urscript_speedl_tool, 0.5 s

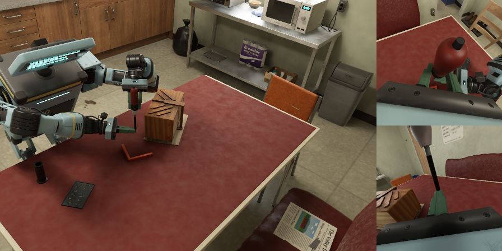R -184 949 1229, 99 11 8, 8 0 -100, 0. L -172 811 1230, 7 71 -70, -100 2 -8, 33. Base. Camera 1174, 5 59 81, 100 -8 0

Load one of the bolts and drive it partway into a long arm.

speedl(in_tool([0.005, 0.001, -0.001, 0.00, 0.00, 0.00]), a=5) # right
rq_move(255) # right
speedl(in_tool([0.004, -0.003, -0.005, 0.02, 0.00, 0.01]), a=5) # left
rq_move(203) # left
set_base([0.000, 0.000, 0.000])
